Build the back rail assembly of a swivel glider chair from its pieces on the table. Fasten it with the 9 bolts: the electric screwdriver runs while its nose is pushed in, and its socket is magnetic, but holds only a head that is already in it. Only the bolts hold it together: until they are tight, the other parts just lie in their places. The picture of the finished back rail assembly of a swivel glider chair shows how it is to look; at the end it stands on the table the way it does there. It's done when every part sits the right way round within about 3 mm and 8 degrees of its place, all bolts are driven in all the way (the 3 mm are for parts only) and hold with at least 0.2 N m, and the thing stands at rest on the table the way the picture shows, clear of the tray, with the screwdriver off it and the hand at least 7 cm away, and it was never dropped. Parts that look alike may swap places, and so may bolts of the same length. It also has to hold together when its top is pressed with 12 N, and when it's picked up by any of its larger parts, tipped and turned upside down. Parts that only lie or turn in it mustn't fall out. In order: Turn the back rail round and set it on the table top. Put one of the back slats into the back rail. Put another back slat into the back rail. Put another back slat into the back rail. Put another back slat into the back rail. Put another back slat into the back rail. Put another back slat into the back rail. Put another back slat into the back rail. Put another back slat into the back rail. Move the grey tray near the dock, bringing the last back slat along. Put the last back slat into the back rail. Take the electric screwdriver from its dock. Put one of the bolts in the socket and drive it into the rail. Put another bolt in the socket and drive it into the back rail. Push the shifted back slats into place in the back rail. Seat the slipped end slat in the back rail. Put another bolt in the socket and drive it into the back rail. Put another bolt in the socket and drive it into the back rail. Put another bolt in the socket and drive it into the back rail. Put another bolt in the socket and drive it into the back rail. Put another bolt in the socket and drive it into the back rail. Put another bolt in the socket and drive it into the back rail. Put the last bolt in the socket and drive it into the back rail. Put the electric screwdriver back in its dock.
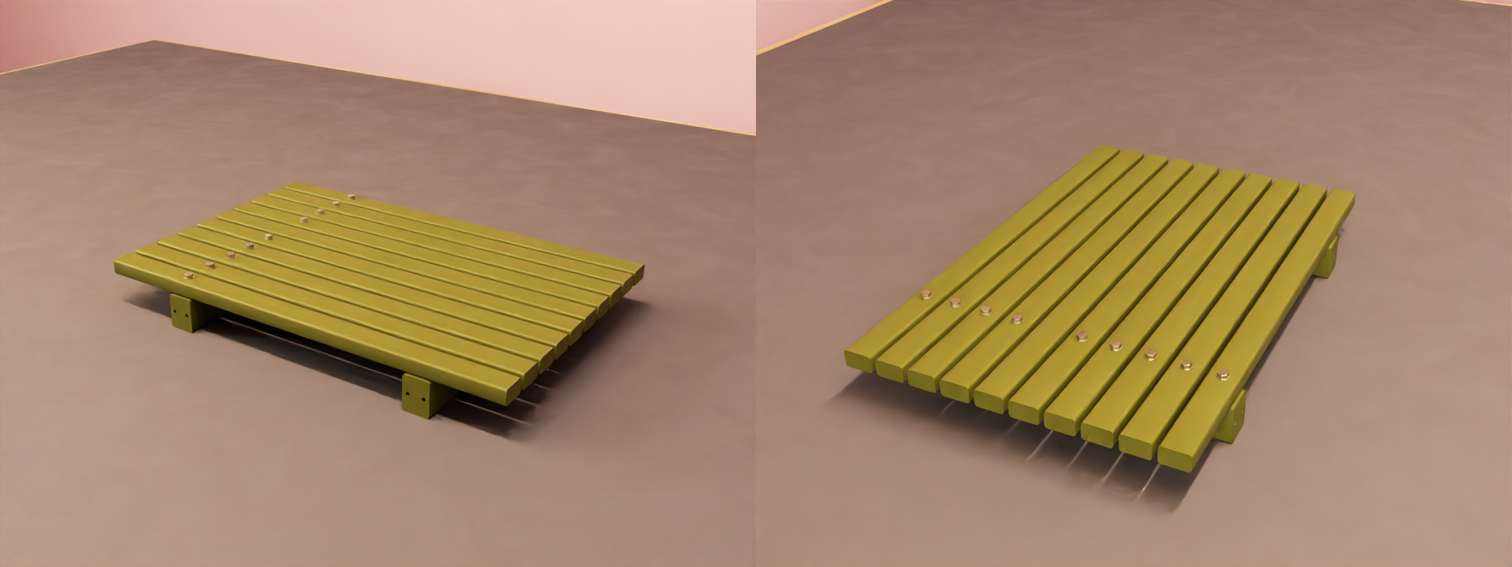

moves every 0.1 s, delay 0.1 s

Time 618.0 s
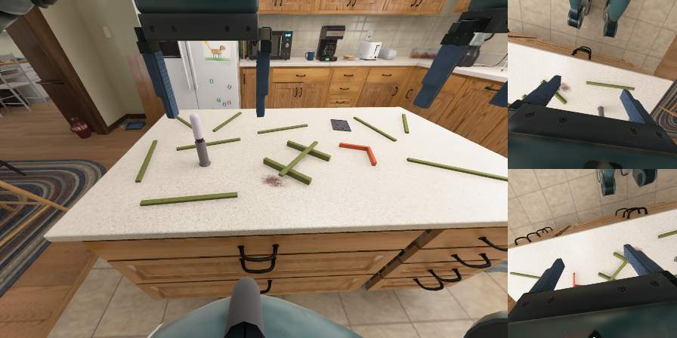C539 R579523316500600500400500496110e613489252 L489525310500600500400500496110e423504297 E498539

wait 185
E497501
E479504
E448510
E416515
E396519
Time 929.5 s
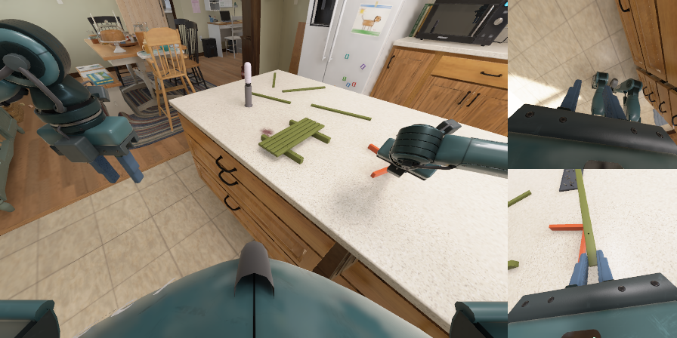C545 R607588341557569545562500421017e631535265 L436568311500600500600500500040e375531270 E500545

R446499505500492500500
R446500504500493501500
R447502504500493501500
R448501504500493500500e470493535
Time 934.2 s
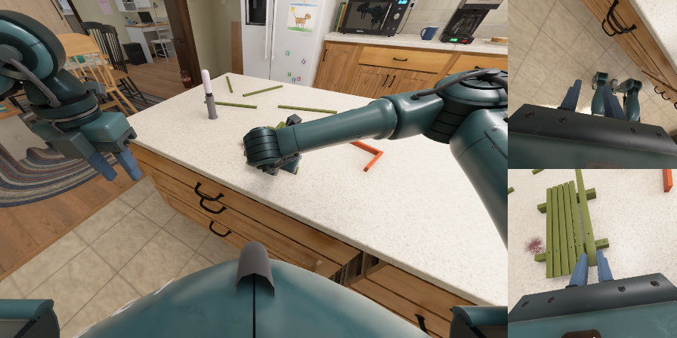C545 R524588347534570562587501451017e578530311 L436567310500600500600500500040e375531270 E500545

R496510501
hold
R499500500500499500500
hold
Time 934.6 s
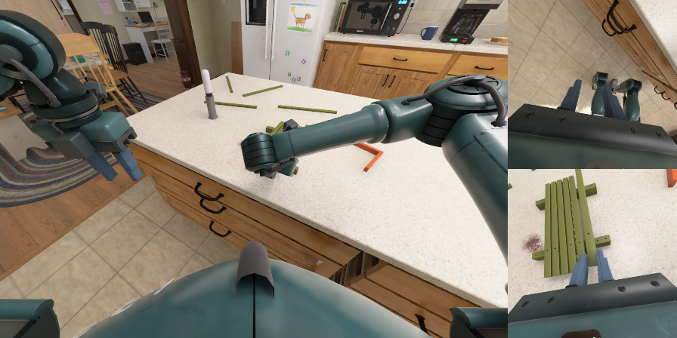C545 R523591347534570562587501451017e577531311 L436567310500600500600500500040e375531270 E500545

hold
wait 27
R500501501
R497505503
R495509505500501499500
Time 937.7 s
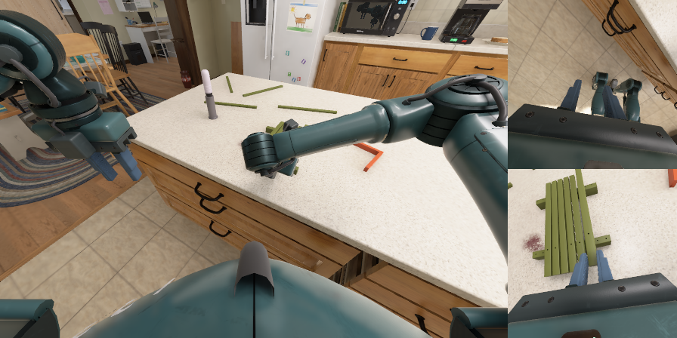C545 R523592348534570562588501452017e576532312 L436567310500600500600500500040e375531270 E500545

R497509503
R499507501
R500505500
R500505500
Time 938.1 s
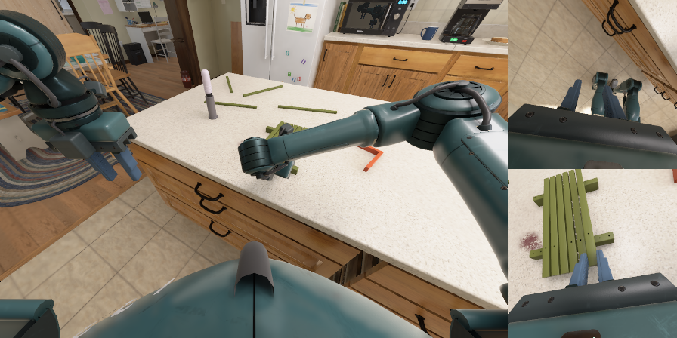C545 R522595348535570562587500451017e575534312 L436567310500600500600500500040e375531270 E500545

R500504500
R500503499
R500502499
hold
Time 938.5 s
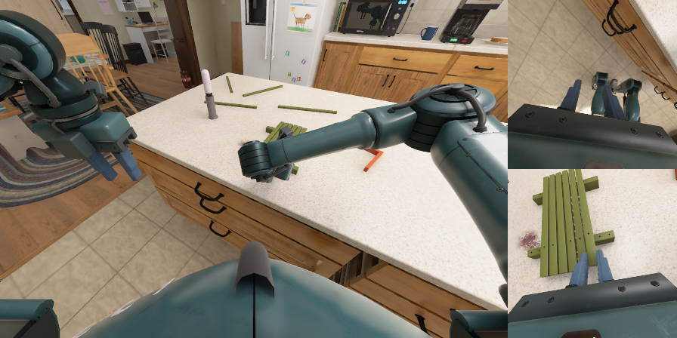C545 R522596348535570563587500451017e574535312 L436567310500600500600500500040e375531270 E500545

R500501500499500501500
hold
hold
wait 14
R501500499499499500500
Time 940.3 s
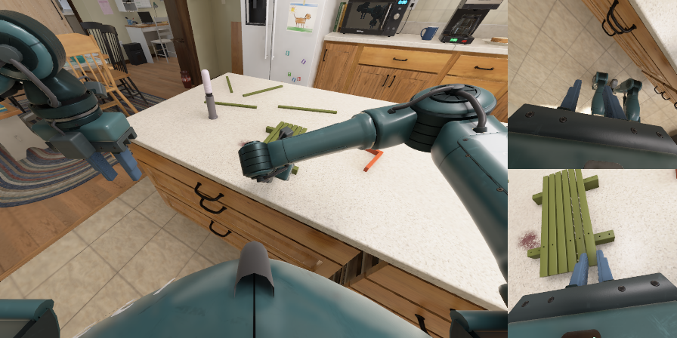C545 R522596348534570562587501451017e574535312 L436567310500600500600500500040e375531270 E500545

R503500498499498500500
R505500497499497501500
R507501496499496501500
R505503497500497500500
